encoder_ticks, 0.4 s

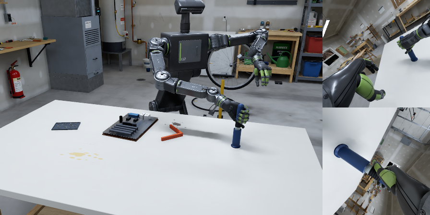R joints 62 16 -78 65 0 -31 -16, 727 -52 911, 90 -34 -28, 30 94 -17, 0, tips 67 96 77, 22 50 90, 5 49 86, -12 48 82, -29 51 78. L joints 115 67 -123 122 41 -38 67, 520 239 1020, 33 -10 -94, -91 24 -34, 60, tips 15 -9 124, 24 -85 126, 6 -84 125, -10 -40 66, -21 -39 60. Torso joints 427. Base. Camera 1731 -892 1476, -86 36 -36, 39 92 0
2759,2230,1165,2790,2042,1694,1862,0,67,96,77,22,50,90,5,49,86,-12,48,82,-29,51,78,3357,2815,651,3432,2512,1610,2812,60,15,-9,124,24,-85,126,6,-84,125,-10,-40,66,-21,-39,60,427,0,0,2048

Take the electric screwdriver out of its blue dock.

2763,2229,1169,2792,2039,1689,1862,0,64,96,80,22,47,87,5,47,82,-12,47,79,-29,51,78,3358,2816,651,3433,2512,1610,2812,60,15,-10,124,24,-85,126,6,-84,125,-10,-40,65,-21,-39,59,427,0,0,2048
